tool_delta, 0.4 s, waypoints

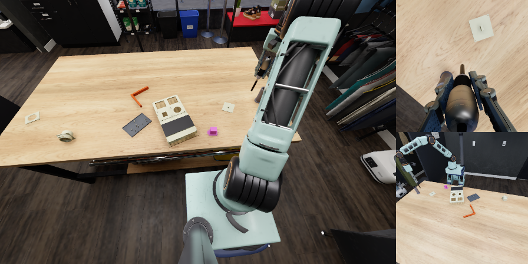R 330 444 615, -6 100 -2, -92 -5 40, 31. Base. Camera 1428, 0 87 50, 100 0 0

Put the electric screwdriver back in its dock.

R457436485506497502489 B500500500
